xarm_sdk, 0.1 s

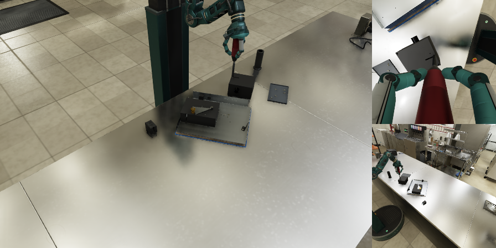R 390 -2 209, 1 0 -100, -91 42 -1, 28, tips 0 -22 152, 20 12 151, -19 11 152. Base. Camera 1154 -1002 932, -54 48 -69, 67 74 0
arm.set_servo_cartesian([390.0, -1.9, 209.3, -179.5, 0.5, -114.7])
arm.set_gripper_position(162)
arm.move_thumb(0.0, -21.8, 151.8)
arm.move_index(20.5, 11.8, 151.3)
arm.move_middle(-18.8, 10.9, 152.2)
base.move(0.0, 0.0, 0.0)

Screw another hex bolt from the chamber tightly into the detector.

arm.set_servo_cartesian([388.9, -2.6, 209.1, -179.7, 0.2, -114.7])
arm.set_gripper_position(77)
arm.move_thumb(0.0, 5.3, 136.8)
arm.move_index(-5.5, -13.1, 130.3)
arm.move_middle(7.2, -11.2, 133.2)
